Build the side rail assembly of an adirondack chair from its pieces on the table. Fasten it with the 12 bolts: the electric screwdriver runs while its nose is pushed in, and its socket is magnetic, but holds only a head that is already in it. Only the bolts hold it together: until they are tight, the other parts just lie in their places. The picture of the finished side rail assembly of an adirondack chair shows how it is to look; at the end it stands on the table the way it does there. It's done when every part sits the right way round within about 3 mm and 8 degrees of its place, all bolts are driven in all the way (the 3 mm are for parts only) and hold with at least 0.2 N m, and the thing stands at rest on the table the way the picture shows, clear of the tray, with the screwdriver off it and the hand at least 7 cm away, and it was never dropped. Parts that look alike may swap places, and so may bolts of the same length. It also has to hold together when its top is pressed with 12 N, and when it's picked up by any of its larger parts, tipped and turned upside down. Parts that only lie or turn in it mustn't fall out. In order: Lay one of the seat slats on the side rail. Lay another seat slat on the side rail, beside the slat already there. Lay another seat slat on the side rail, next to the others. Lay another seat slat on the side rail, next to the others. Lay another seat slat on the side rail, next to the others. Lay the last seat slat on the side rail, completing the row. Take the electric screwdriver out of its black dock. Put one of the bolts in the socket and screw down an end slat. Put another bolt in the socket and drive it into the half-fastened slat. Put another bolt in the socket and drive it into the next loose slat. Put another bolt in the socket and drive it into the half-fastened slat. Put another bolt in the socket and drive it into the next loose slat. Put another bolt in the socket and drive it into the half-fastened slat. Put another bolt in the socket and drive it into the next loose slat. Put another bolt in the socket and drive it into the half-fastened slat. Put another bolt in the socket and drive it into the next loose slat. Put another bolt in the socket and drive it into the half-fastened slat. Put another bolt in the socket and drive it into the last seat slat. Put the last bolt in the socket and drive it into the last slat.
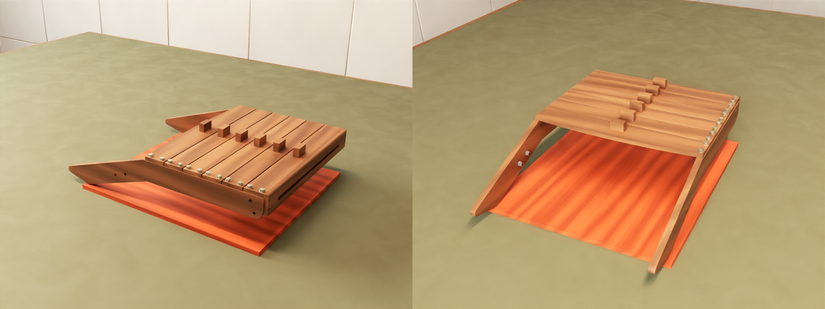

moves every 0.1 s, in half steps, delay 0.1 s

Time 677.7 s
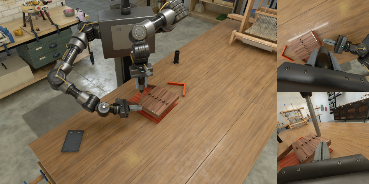C541 R498720465598512517517500401002e380681486 L498680466500600500401500483035e542597509

R502498496 L498500499
hold
R500500500
hold
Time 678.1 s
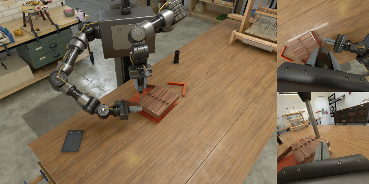C541 R498719464598508517517500401002e381683487 L497681465500600500401500483035e541598509

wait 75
L500498500
L500502496
L501506489
L501510489
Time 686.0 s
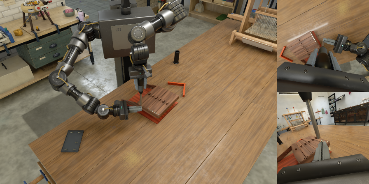C541 R498719464598509517517500401002e380682487 L497681465500600500401500483035e541598509

L502510492
L501508498
L500506500
L499506502
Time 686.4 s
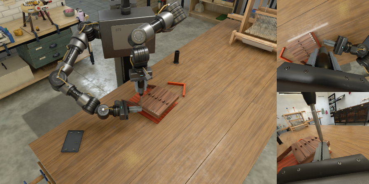C541 R498719464598509517517500401002e380682487 L497683463500600500401500483035e540600508

L499510502
R500496500501500498500 L500510500
L500510500
L500508500
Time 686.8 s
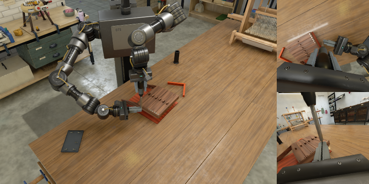C541 R497720464598509517517501401002e380682487 L497685463500600500401500483035e540601508

L499510502
hold
hold
L502506501
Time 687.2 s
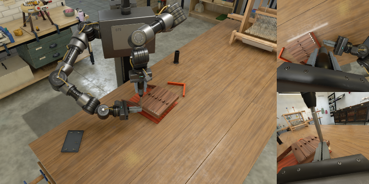C541 R498720464598509517517501401002e381683487 L497685463500600500401500483035e540601507

hold
hold
hold
L499506502
